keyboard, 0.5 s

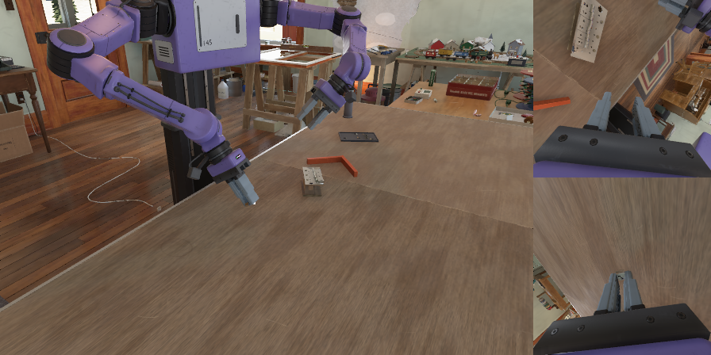R -44 455 794, 52 83 -20, -68 55 49, 12. L 119 344 1077, -66 74 -13, -73 -67 -13, 38. Base. Camera 524, 0 45 89, 100 0 0

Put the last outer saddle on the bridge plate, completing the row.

R> d15 r11 w36 k15 q10 l6 x12 L> a23 f7 s4 q1 j3
